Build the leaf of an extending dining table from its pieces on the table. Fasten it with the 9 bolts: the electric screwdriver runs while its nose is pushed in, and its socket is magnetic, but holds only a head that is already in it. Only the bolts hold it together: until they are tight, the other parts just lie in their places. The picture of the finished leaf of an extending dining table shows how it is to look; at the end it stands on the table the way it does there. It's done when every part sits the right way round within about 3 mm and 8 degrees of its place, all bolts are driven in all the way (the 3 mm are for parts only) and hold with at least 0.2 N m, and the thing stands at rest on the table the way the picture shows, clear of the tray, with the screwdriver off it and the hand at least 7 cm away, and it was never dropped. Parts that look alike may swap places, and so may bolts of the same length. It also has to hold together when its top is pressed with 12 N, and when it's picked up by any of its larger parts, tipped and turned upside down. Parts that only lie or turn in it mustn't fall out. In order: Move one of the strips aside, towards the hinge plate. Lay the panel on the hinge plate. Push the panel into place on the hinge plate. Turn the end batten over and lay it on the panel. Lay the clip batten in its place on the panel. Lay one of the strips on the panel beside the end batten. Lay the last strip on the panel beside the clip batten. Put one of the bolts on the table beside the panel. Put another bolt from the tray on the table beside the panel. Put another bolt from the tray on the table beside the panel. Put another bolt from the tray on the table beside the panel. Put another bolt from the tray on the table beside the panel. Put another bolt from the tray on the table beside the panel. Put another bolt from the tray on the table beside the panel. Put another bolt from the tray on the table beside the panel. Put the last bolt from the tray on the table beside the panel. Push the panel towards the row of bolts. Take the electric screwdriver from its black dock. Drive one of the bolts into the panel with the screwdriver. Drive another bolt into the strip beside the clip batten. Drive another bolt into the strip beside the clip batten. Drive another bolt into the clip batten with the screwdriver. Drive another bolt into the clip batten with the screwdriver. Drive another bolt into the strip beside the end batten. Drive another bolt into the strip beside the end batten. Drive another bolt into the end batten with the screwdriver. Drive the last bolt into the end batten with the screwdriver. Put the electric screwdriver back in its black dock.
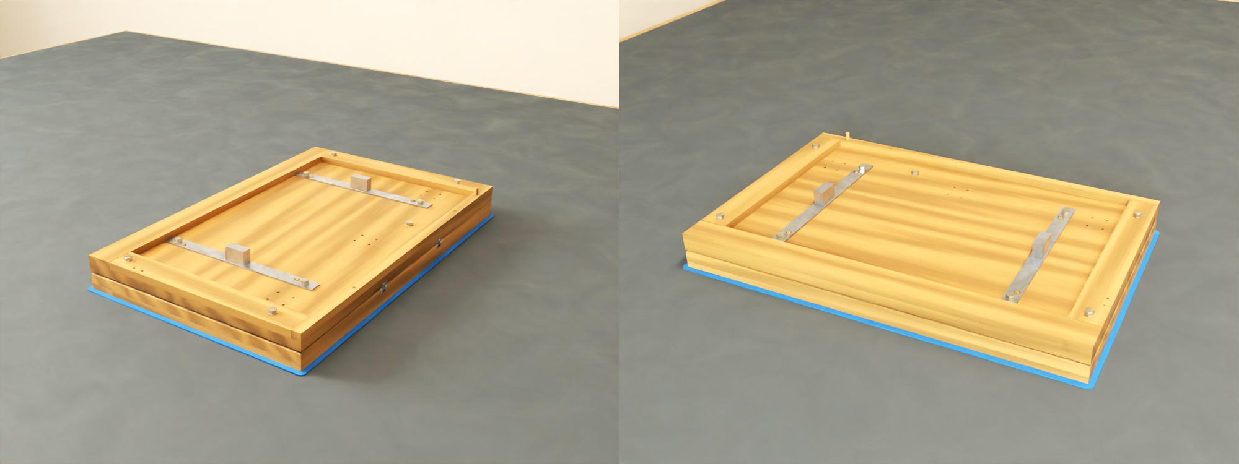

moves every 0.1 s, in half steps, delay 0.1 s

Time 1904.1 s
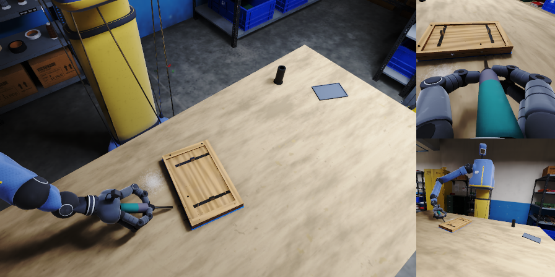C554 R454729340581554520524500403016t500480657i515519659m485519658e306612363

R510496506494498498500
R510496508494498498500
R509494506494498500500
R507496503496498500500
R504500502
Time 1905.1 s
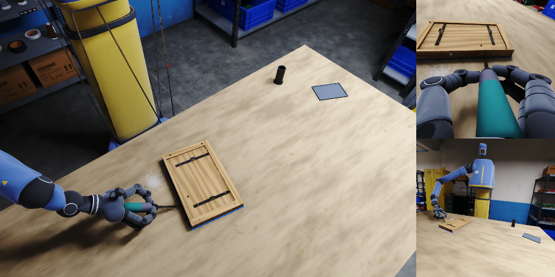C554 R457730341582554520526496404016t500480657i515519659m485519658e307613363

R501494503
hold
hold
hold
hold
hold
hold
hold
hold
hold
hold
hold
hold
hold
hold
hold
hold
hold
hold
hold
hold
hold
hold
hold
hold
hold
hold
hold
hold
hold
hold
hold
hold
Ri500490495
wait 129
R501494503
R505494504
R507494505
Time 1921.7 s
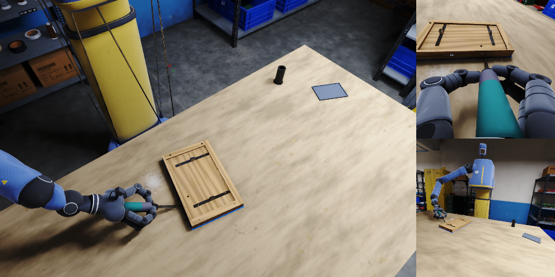C554 R457729341582554520526496404016t500480657i515519659m485519658e307613363

R509494506
R507494505
R507496505
R505496504
R505496504
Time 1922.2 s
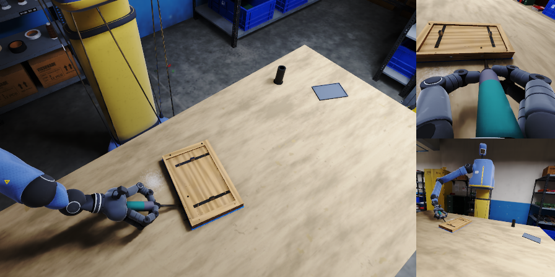C554 R459729342582554520526496404016t500480657i515519659m485519658e308614363

hold
R503496503
R503498503
hold
R503498503506504502500
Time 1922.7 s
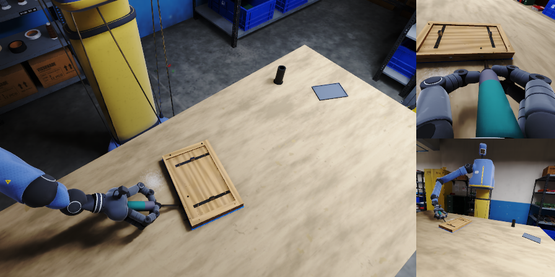C554 R459729342582554520526496404016t500480657i515519659m485519658e308614363

R505498504519512506500
R505498504509508504500
R503498503474484494500
R503496503463474489500
R503496503491492496500
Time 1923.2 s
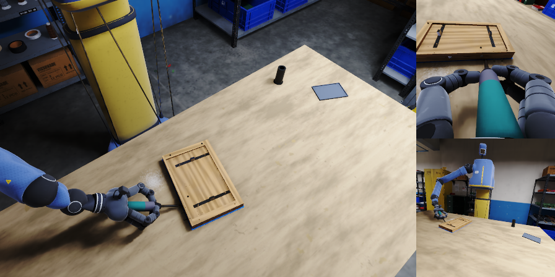C554 R459730342582555519529491405016t500480657i515519659m485519658e309614363

R502496505514510502500
R500500504514510497500
R498502504508502490500
R498504504505500487500
R498506504503500486500
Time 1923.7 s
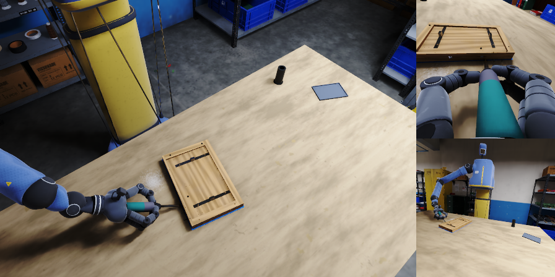C554 R459730342584550521526496404016t500480656i515519659m485519658e308616364

R497506503503500486500e507518509
R497506501503500488500
R499504502502500490500
R498502504
R500498504502500496500
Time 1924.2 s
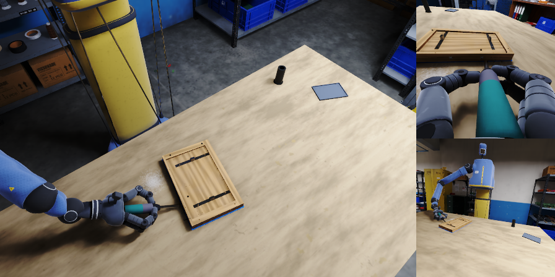C554 R458732342589540522526495403016t500480657i515519659m485519658e309620367

R501496503
R499494502
R494492500
R486492498
R479492498
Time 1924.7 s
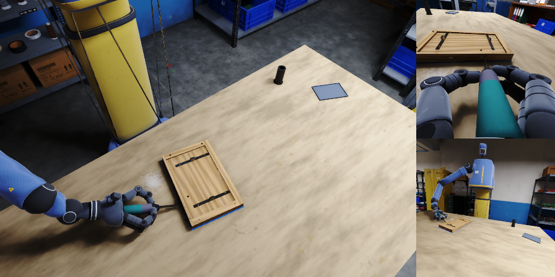C554 R457732341590539522526496403016t500480657i515519659m485519658e309621368

R477492497
R480494496
R486496497
R492496499
hold
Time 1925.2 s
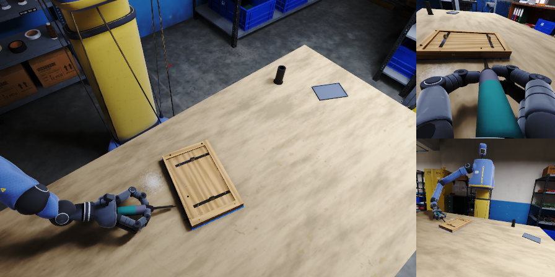C554 R453731340590539522526496403016t500480657i515519659m485519658e306619368

hold
hold
hold
hold
hold
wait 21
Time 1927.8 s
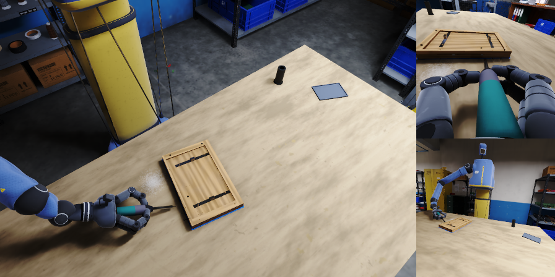C554 R452731340590539522526496403016t500480657i515519659m485519658e306619368

hold
hold
hold
hold
hold
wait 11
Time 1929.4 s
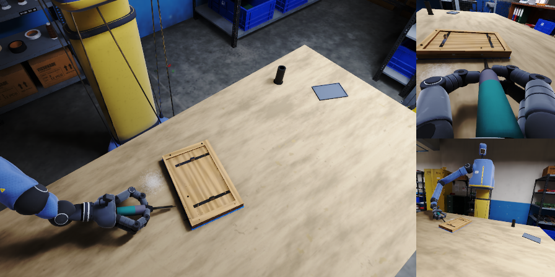C554 R452731340590539522526496403016t500480657i515519659m485519658e306619368

hold
hold
hold
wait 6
R501490503498498504500
R504482500498494506500
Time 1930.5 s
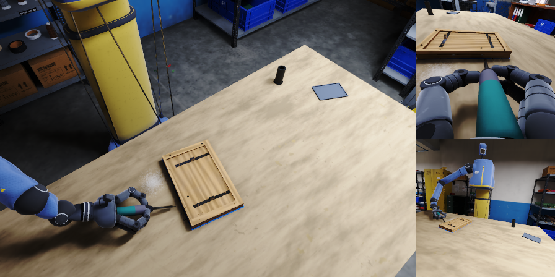C554 R452731340589539522526496403016t500480657i515519659m485519658e306619368

R513468495494486510500
R521456491489474517500
R529446486486464524500e556454443
R535442482483458530500e580464442
R544442488483456532500e598468440
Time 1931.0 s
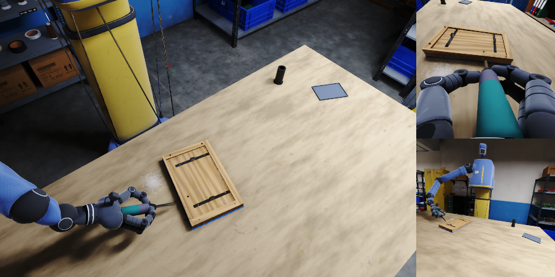C554 R458722338575555537548493413016t500480657i515519659m485519658e315610357

R552446495482458527500
R559452503481460525500
R572454508479460526500
R588452512474458526500
R594456519471456523500e665446455
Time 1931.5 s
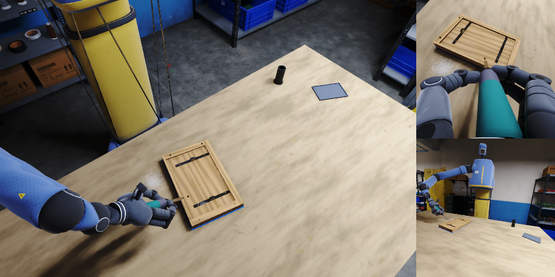C554 R474711338546576547577493436016t500480657i515519659m485519658e345600343

R596460524470454520500
R596468530468456520500
R598472535467456517500
R596478539469458513500e658456499
R594482540468458511500
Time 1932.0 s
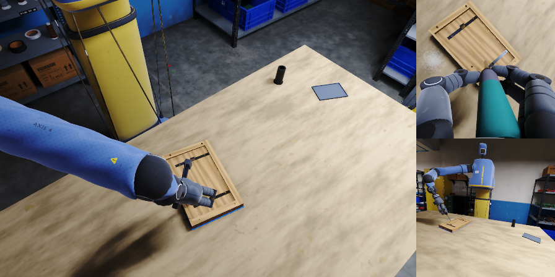C554 R498705345517591537596493472016t500480657i515519659m485519658e384588338

R589486542464456509500
R579492541461454506500
R568498539461452501500
R558504537463454500500
R544508531470466499500e567486521
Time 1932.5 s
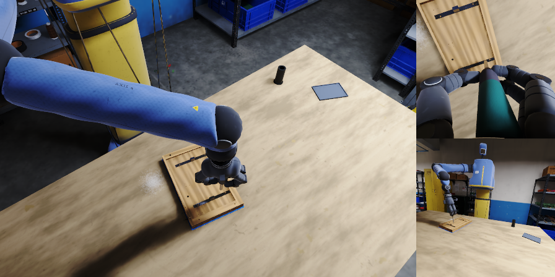C554 R516705353504599513599494511016t500480657i515519659m485519658e409581342

R530512521481478499500
R515512510490488498500
R507508505
R501502503
hold
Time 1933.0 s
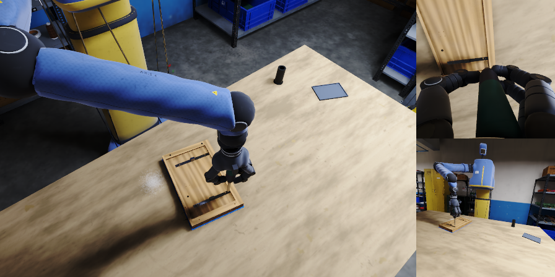C554 R521708356504600502597496526016t500480657i515519659m485519658e419579345

hold
hold
hold
hold
hold
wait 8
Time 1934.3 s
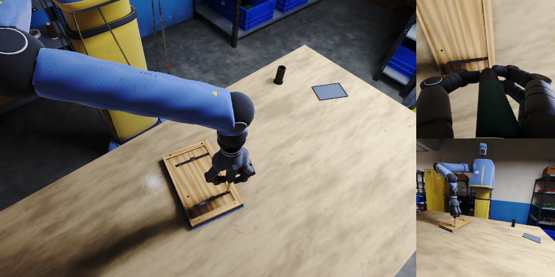C554 R521709356504600501597496526016t500480657i515519659m485519658e419580345

hold
hold
hold
hold
hold
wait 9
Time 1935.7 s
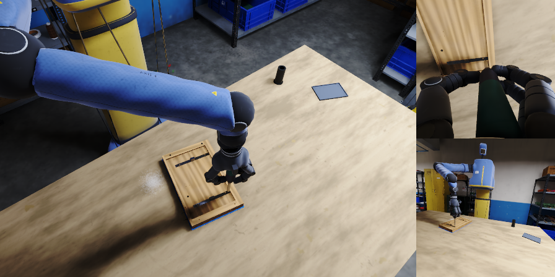C554 R521709356504600501597496526016t500480657i515519659m485519658e419580345

hold
hold
hold
hold
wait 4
R500498504
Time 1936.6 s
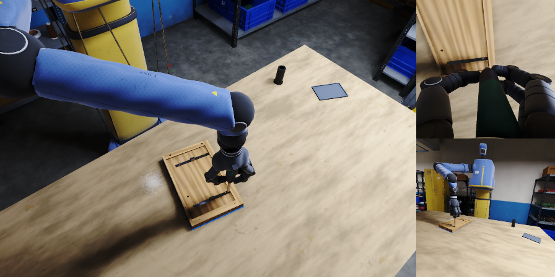C554 R521709356504600501597496526016t500480657i515519659m485519658e419580345

R500500506
R499502508
R498504510
R499504508
R500504504
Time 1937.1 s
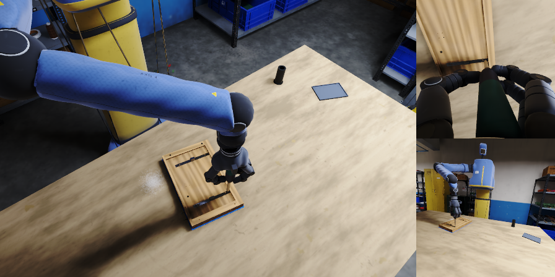C554 R521710357504600501597496526016t500480657i515519659m485519658e419581346

R502504501
R502504501
R501504503
R501504503
R501504503
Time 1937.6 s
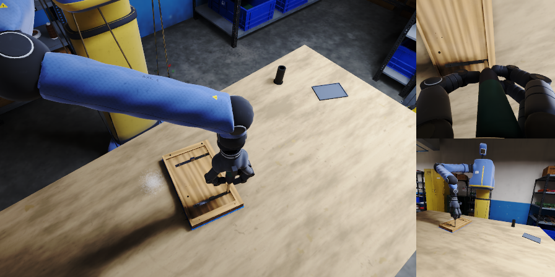C554 R521713357504600502597496526016t500480657i515519659m485519658e420582346

R501504503
R499496502m500490495
R499494502
hold
hold
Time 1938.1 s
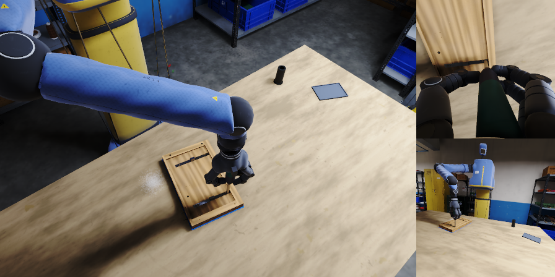C554 R521713357504600502597496526016t500480656i515519659m485519658e420583346

hold
hold
hold
R501498503
R501502503
R501506503
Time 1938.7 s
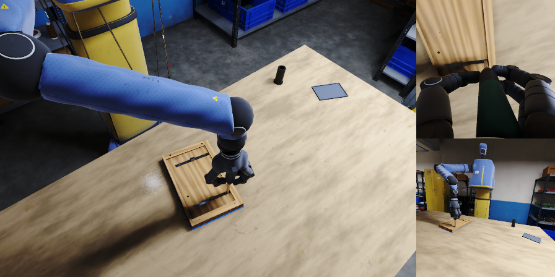C554 R521713357504600502597496526016t500480656i515519659m485519658e419583346

R499506502
hold
R499504502
R499506502
hold
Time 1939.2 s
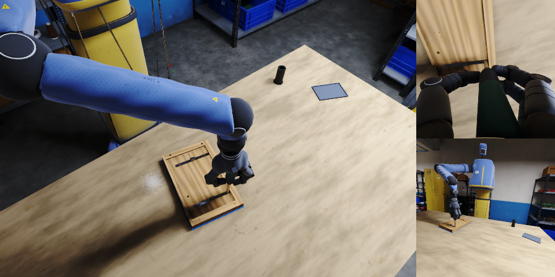C554 R521714357504600502597496526016t500480656i515519659m485518658e420583347

hold
R499506502
hold
hold
hold
